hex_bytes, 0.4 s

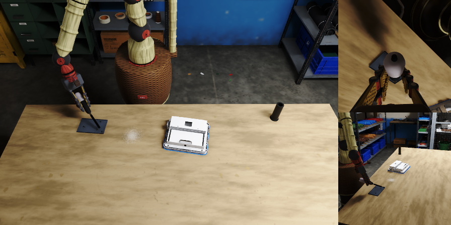R -455 1034 964, 22 95 -22, 74 -1 68, 29. Base. Camera 1893, 0 75 66, 100 0 0

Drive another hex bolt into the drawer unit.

8298018377FF7B37F7FFF800800800
